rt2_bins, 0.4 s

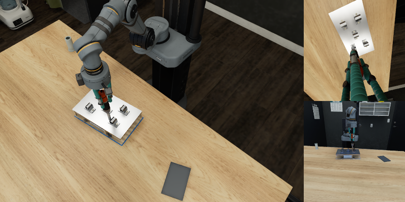R 575 161 242, 0 2 -100, -87 -50 -1, 33. Base. Camera 866 693 1080, -42 -38 -83, -67 74 0

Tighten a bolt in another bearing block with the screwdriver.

0 128 128 126 128 128 128 255 128 128 128
